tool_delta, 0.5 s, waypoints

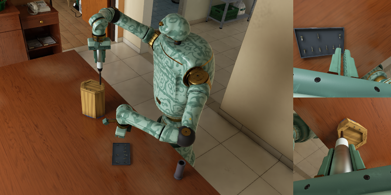R -185 735 1224, 1 100 0, -97 1 -26, 31. L -43 1016 957, -7 96 28, 15 -27 95, 7. Base. Camera 1133, 6 62 78, 100 -9 0

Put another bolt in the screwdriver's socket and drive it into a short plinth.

R500500499500500500469 L453452539532491469501
